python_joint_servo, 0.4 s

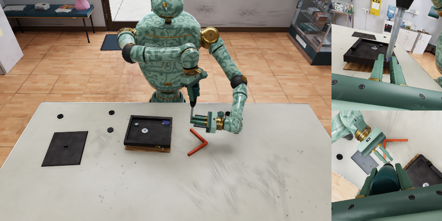R joints 114 -7 -82 65 126 -106 57, 538 126 285, 16 19 -97, 76 -65 0, 37. L joints 60 36 -56 63 -60 97 -130, 538 129 126, -18 -98 0, -98 18 0, 15. Torso joints 244. Base. Camera 1406 -3 991, -74 -1 -68, -1 100 0
right.servo_j([1.985, -0.122, -1.429, 1.126, 2.192, -1.853, 0.987])
right.gripper.move(0.037)
left.servo_j([1.041, 0.627, -0.985, 1.095, -1.048, 1.697, -2.268])
left.gripper.move(0.015)
torso.move(0.244)
base.move(0.000, 0.000, 0.000)

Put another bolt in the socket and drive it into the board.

right.servo_j([1.988, -0.121, -1.428, 1.129, 2.195, -1.855, 0.990])
right.gripper.move(0.000)
left.servo_j([1.057, 0.654, -0.996, 1.075, -1.065, 1.741, -2.270])
